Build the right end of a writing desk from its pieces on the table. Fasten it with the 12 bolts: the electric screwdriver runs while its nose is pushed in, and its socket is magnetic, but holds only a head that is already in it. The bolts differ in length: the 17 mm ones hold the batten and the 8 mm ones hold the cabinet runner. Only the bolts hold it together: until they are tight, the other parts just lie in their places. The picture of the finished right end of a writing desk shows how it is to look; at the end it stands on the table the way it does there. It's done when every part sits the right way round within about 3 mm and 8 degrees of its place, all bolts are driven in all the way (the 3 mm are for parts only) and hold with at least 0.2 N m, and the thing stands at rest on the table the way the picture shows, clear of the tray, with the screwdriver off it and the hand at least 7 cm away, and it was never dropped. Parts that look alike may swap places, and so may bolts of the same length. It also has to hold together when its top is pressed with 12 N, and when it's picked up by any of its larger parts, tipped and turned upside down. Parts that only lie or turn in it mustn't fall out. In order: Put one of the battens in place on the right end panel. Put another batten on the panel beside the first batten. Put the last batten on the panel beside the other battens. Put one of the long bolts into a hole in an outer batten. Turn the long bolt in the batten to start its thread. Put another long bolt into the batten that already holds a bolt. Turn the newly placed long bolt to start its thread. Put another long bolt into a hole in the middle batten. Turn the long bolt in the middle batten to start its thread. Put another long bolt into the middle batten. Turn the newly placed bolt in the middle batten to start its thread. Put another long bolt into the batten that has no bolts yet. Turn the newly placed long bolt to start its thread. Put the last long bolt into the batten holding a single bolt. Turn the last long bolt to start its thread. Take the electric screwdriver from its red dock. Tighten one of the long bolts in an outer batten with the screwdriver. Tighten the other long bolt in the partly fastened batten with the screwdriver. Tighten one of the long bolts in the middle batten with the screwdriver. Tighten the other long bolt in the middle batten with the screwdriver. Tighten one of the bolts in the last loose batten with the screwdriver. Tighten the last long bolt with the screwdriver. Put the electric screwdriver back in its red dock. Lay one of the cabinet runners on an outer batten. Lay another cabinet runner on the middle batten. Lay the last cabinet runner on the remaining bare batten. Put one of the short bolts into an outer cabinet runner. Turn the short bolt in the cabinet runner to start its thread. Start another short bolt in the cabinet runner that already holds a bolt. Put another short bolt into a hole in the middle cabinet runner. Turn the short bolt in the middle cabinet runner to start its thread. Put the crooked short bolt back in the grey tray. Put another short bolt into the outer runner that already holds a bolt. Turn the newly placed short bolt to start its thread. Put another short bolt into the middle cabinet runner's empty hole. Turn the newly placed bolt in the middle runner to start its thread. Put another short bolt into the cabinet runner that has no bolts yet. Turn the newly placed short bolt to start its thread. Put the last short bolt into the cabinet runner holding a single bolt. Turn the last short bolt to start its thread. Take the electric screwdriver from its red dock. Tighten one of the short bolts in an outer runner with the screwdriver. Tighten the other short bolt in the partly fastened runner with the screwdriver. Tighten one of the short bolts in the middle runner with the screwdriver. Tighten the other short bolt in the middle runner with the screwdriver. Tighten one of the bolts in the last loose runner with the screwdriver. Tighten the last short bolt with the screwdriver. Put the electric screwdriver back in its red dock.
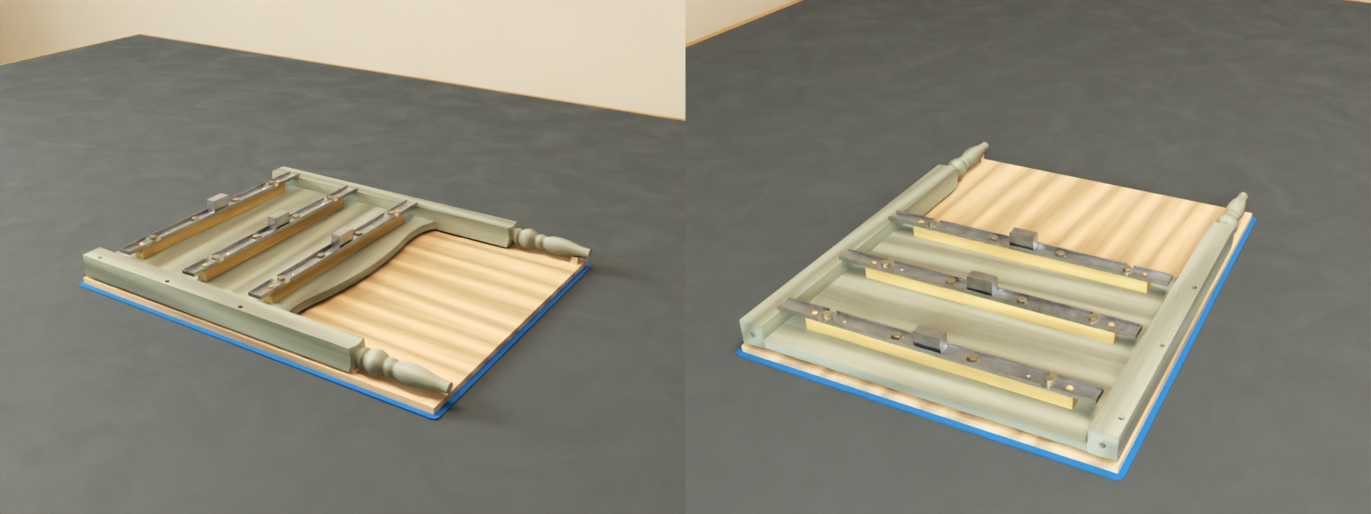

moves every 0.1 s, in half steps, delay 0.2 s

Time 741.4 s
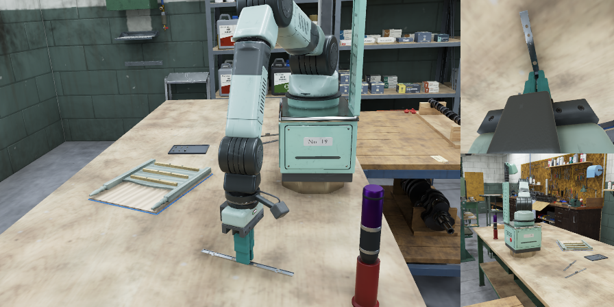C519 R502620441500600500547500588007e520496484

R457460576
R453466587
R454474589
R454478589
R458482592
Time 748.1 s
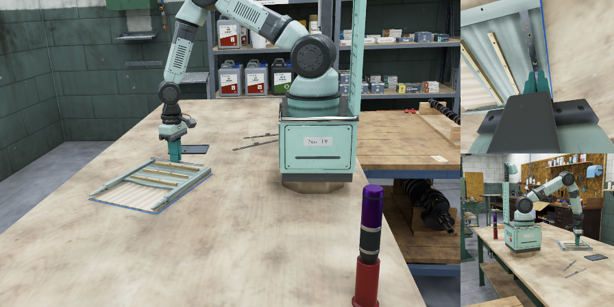C519 R450619581500600500546500589007e485487584

R501506502
R501504502
R501504502
R500504500
R500504500
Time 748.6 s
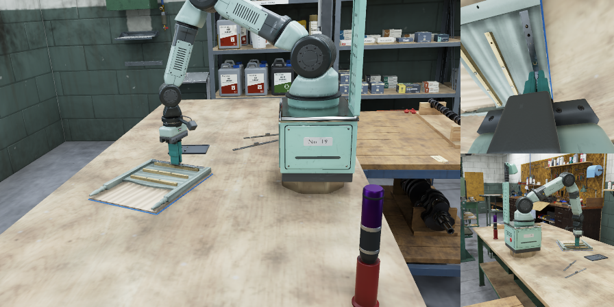C519 R450621581500600500546500589007e485488584

R500504500
hold
R500504500
hold
R500500500
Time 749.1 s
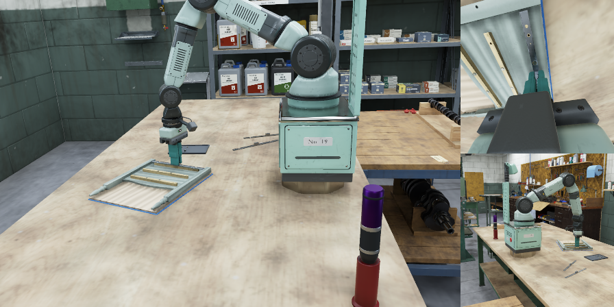C519 R450622581500600500546500589007e484489584

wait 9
R499502498
R498502496
R500504496
hold
R504502498
R504502500
R505502502
R504502505
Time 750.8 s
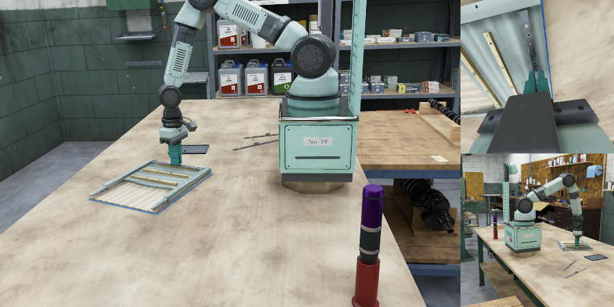C519 R450622581500600501546500589007e484489584

R503502505
R500504504
R497504504
R496502502
R497502499500500500500
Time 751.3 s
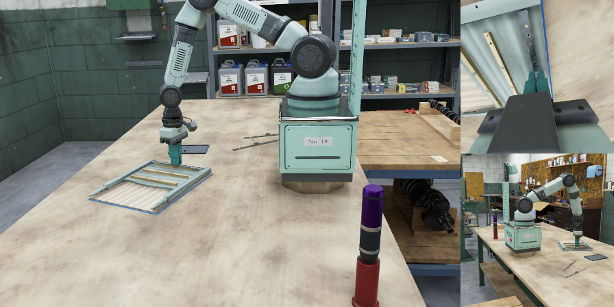C519 R450622582500600500546500589007e484489584

hold
R500502500
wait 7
Re491498469
hold
R500502500500500500505
hold
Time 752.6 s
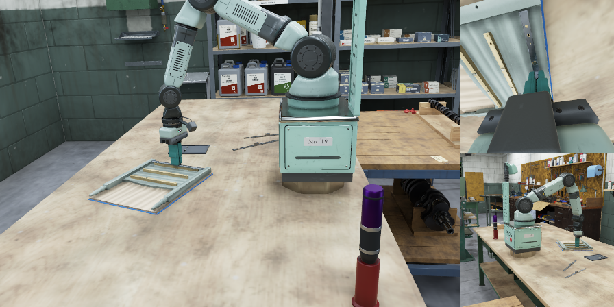C519 R450622582500600500546500589007e483489580

R500500500500500500512
hold
hold
hold
hold
hold
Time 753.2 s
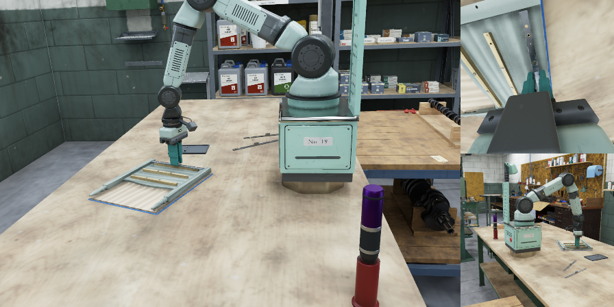C519 R450622582500600500546500589019e483489580

R502500499500500500503
hold
R500500500
hold
hold
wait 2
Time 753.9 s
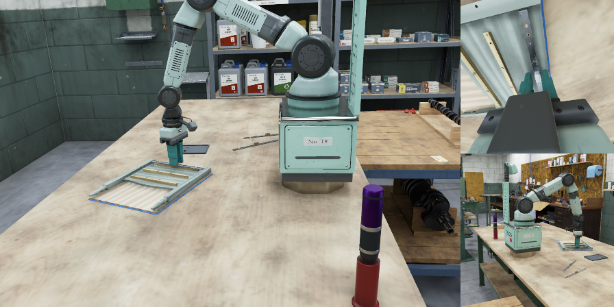C519 R450622581500600500546500589022e483488580

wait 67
R500494500
R500482500
R504468509500494500500
R514462524500484500500
R526464545500478500504
R539472561500476500500
R550478576500474500503
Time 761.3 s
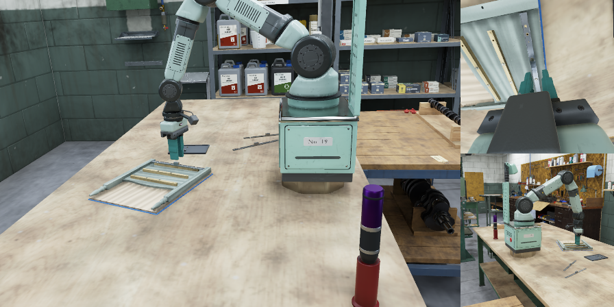C519 R452615585500600500539500592022e489482585

R559484580500474500500
R564488580500474500500
R566490577500474500500
R570492575500476500503
R573498573499476498500
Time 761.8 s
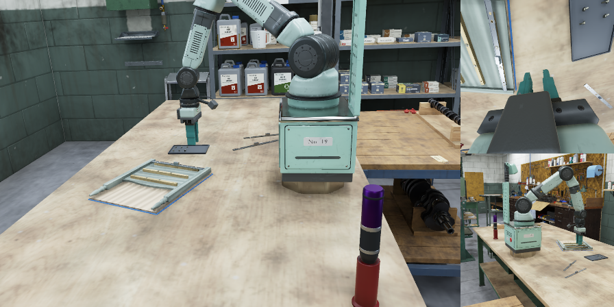C519 R467610606500600500515500599025e503477601

R575500572500476500504
R581502570500476500500
R582504563502476499500
R585506561502474499500
R580508555500476500500
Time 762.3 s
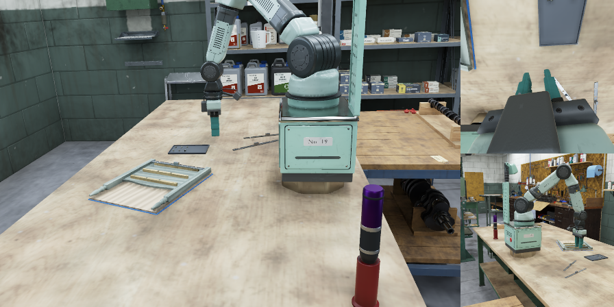C519 R489610627500600500490500599029e519476616

R579512548499476498500
R578516542499476498500
R568518536500478500500
R560522531500480500500
R551524526502482499500
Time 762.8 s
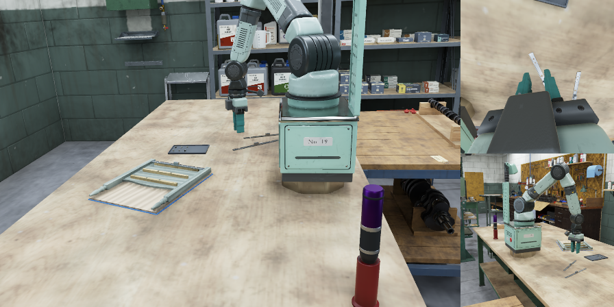C519 R508613639500600499470501595029e535478626

R540522518502484499500
R527520509500488500500
R519518506500490500500
R511516504500492500500
R505512502
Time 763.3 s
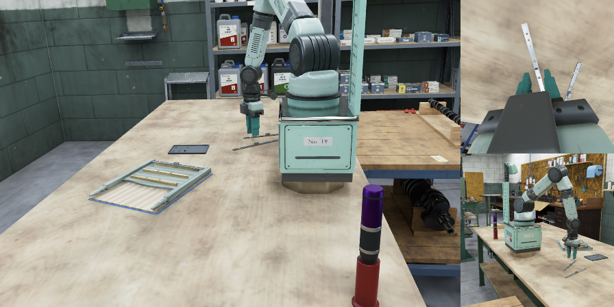C519 R519619644500600499456501590029e540483631

R503510501500498500500
R500508500500498500500
R500504500
hold
hold
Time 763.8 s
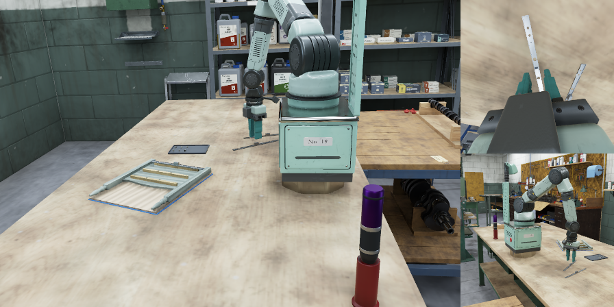C519 R520621645500600499452501588029e540485632

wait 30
R500502500500500500494
R502506499
R502510499
R502510499
R502510499500498500497
R502510499
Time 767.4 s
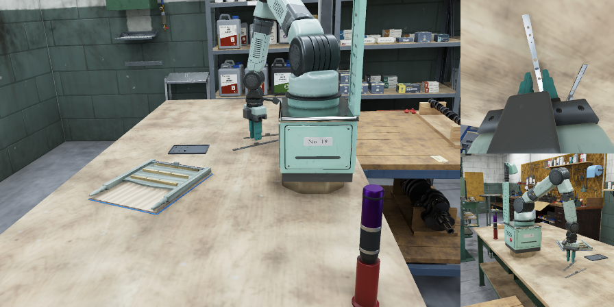C519 R521623644500600499452501588023e539486632

R500512500
R501512502
R503512501
R502512499
R499510498
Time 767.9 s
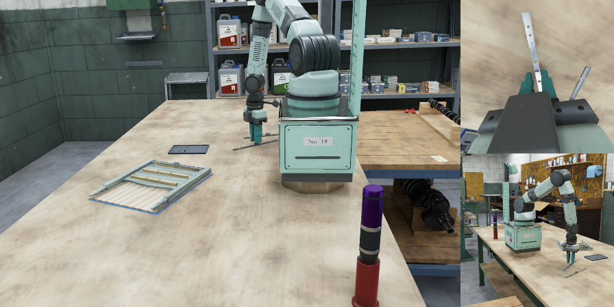C519 R521626645500600499452501588020e537488634

R500508500
hold
hold
hold
hold
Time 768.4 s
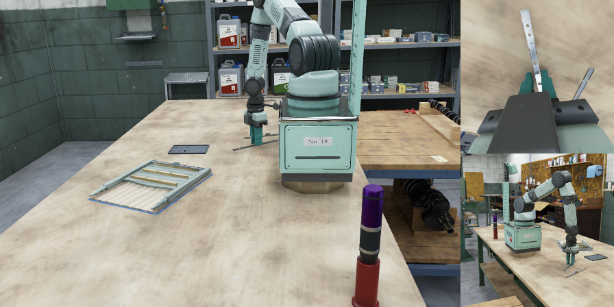C519 R521628645500600499452501588020e535490634

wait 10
R500500500500500500494
hold
R500500500500500500494
R500500500500500500495
hold
R500500500500500500497
hold
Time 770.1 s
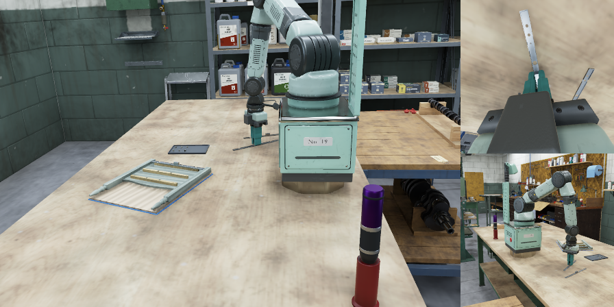C519 R521628645500600499452501588008e535490634

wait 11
R500496500
R499484498
R495468498500504500500
R487454495500510500500
R472444489500516500500e515458475
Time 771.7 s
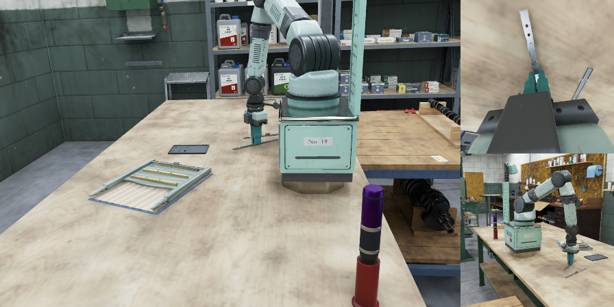C519 R521626644500600499452501588007e537487633

R450444480500520500500
R431450472500522500500
R420460463500524500500
R415468457500524500500
R410478453500524500500
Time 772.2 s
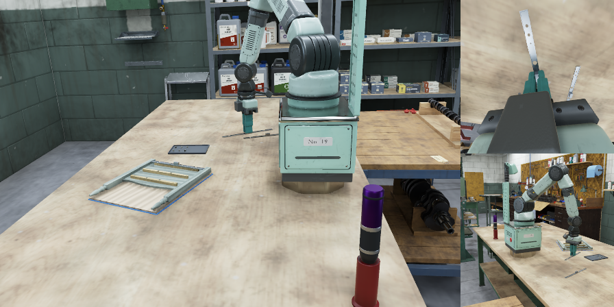C519 R506611638500600500470500595007e533477624

R411484450500522500500
R413488444500522500500
R418490442500522500500e446500462
R421494438500520500500
R423496433500520500500
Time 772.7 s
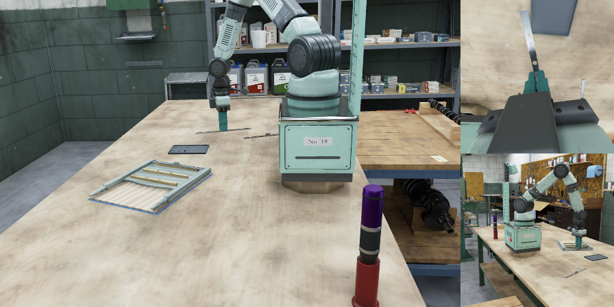C519 R485607625501600500489500599007e517474613

R428500430500520500500
R429502428499520503500
R434504428499520503500
R435504421500522500500
R438506419500522500500
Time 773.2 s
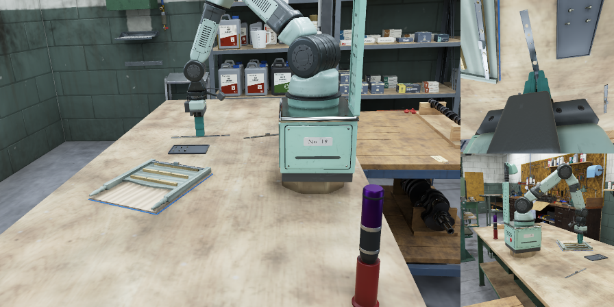C519 R466606607500600500508500600007e502476599

R445510420500520500500
R448514416500520500500
R453516421500520500500
R461518430498518501500
R469522437499516503500
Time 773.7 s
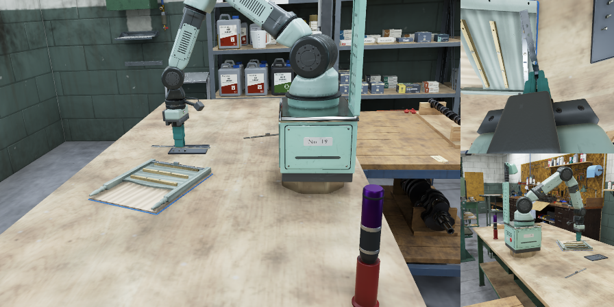C519 R449609582501600500530499595007e490480582

R476522447501514502500
R483522457500512500500
R486518471500510500500
R490516480500508500500
R494514487500506500500
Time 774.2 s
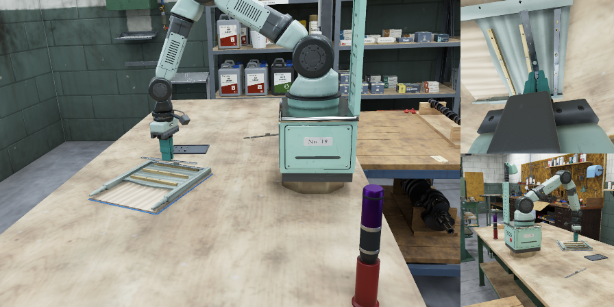C519 R444615570500600500541500591007e483485572

R496512493500506500500
R498510496500504500500
R499508498
hold
hold
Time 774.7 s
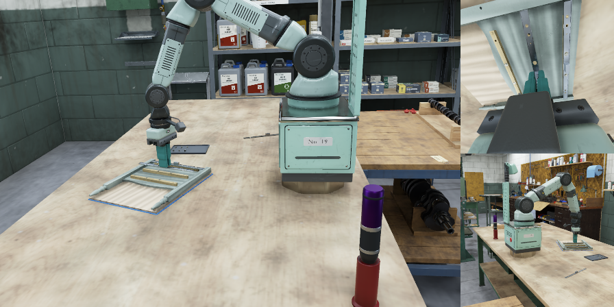C519 R443618567500600500546500589007e481488570

hold
hold
R500500500500502500500
hold
hold
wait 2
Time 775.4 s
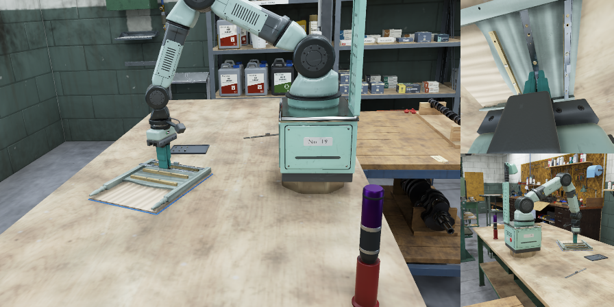C519 R443618567500600500546500589007e481488570

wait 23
R500504500
R500508500500498500500
R500510500
R500508500
R500506500
R500504500
R500504500
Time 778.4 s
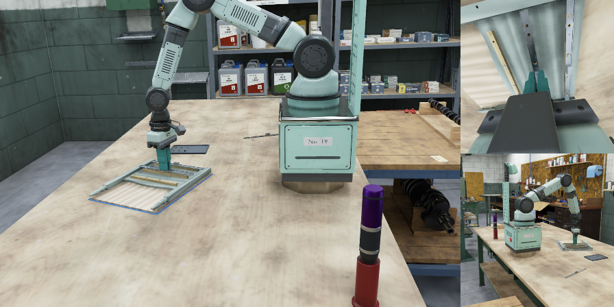C519 R443620567500600500545500589007e480490570

hold
R497502499
R497504499
R500504500
R500500500
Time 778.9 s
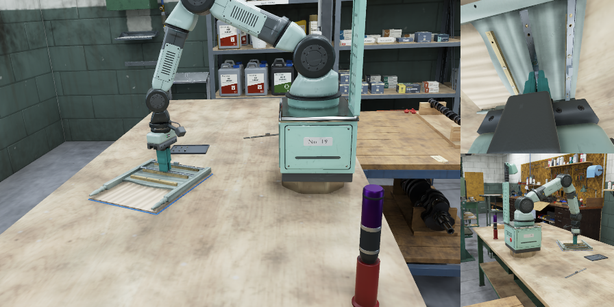C519 R442621567500600500546500589007e480490570

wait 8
R499500498
R498502496
hold
R499504494
R502502495
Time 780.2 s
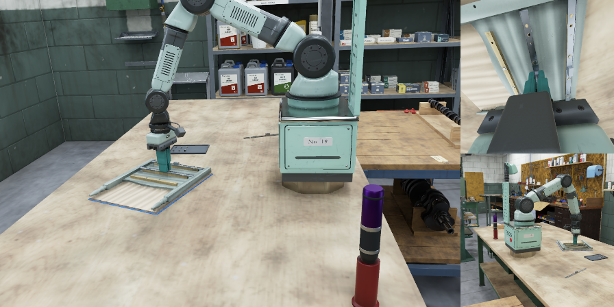C519 R442622567501600501546499589007e480491569

R503502496
R504502498
R505502502
R504502503
R500502504
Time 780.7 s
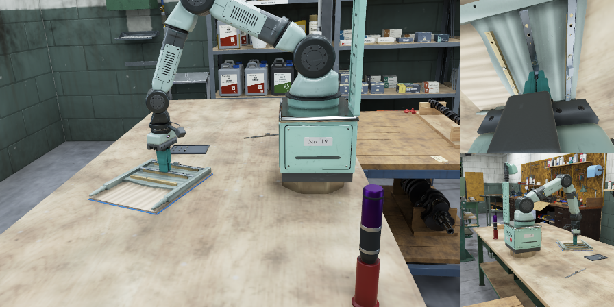C519 R443622567500600500546500589007e480490569

R498504505
R496504502
R496504500
R496502497
hold
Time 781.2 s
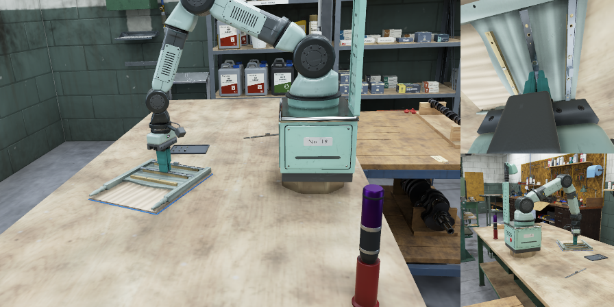C519 R442622567501600500546500589007e480491570

R499502498
R500502500
hold
hold
hold
hold
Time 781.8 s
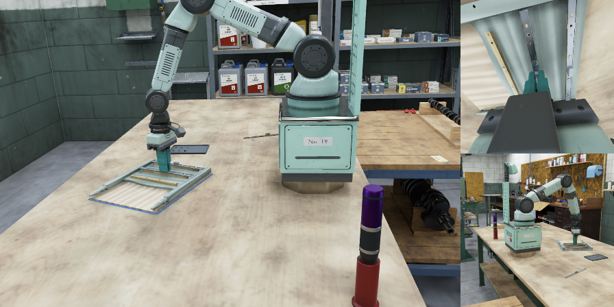C519 R442622567501600500546500589007e480491570

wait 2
Re498500477
hold
R500502500500500500505
hold
R502502499500500500512
R502500499
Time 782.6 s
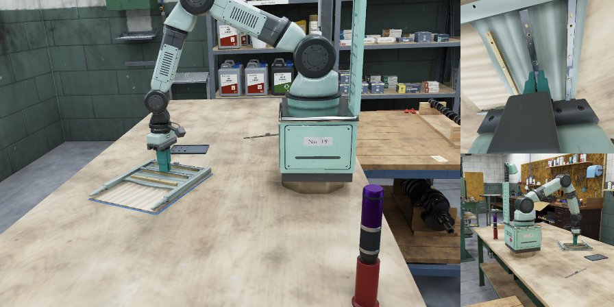C519 R442622567501600500546500589012e479490567

R500498500500500500503
hold
hold
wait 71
R500496500
R500486500
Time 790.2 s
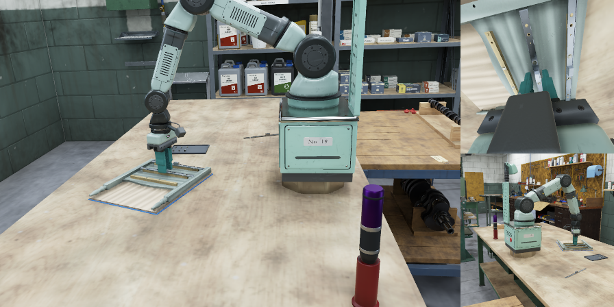C519 R443622567501600500546500589022e480490567

R504476503500498500500
R514470520500494500500
R527468538500488500500
R541470556500486500500
R553476568500486500505
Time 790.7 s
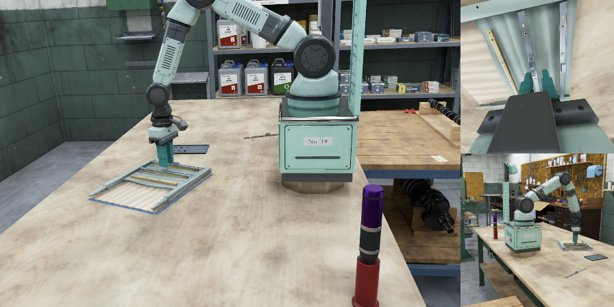C519 R445615571500600500541500591022e483485570

R563482578500486500500
R564486580500486500503
R562488581500486500500
R560490582500488500500
R562492581499488498500
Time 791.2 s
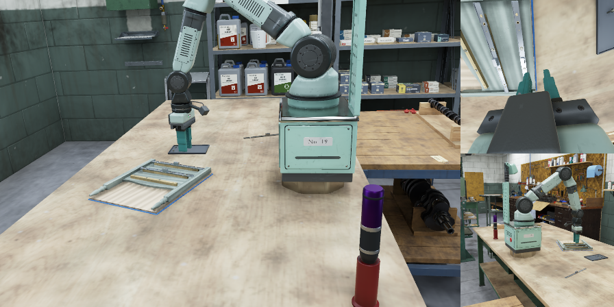C519 R461610592500600500529500596025e494477586

R564492580500488500500
R564496578502488499500
R564498578502488499503
R565500575500488500500
R569500578500488500503
